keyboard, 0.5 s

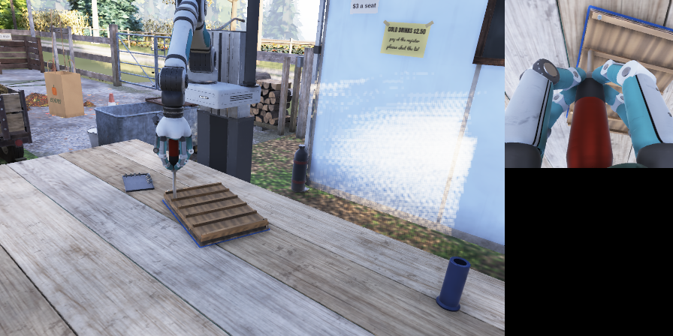R -220 384 1048, -1 100 -2, 99 1 -17, 21, tips 0 -19 145, 19 -6 145, 11 15 145, -10 14 145, -16 -5 146. Base. Camera 1293, 2 34 94, 100 -5 0

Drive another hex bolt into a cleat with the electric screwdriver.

> a8 r28 w4 e4 l1 x15 index 0 -1 0
